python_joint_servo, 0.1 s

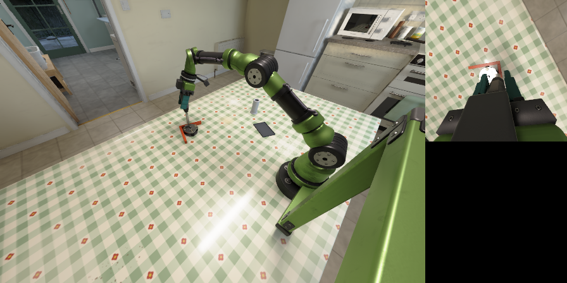R joints -9 52 -9 47 1 88 -96, 597 124 160, 13 33 -94, 93 -37 0, 36. Camera 38 445 547, 50 -47 -73, -69 -73 0
arm.servo_j([-0.159, 0.912, -0.162, 0.819, 0.023, 1.530, -1.679])
arm.gripper.move(0.036)

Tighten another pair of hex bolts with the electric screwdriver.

arm.servo_j([-0.160, 0.911, -0.163, 0.818, 0.022, 1.533, -1.680])
arm.gripper.move(0.026)
